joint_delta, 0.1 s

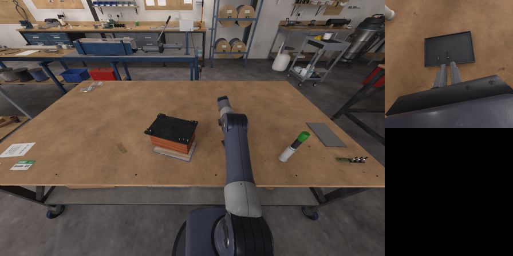R joints 4 79 23 -19 109 -32, 613 -105 41, -54 -26 -80, -44 90 0, 12. Torso joints 430. Base. Head 0 45. Camera 23 153 698, 70 0 -71, 0 -100 0

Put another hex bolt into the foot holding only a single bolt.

R503489530500482503500 B500500500
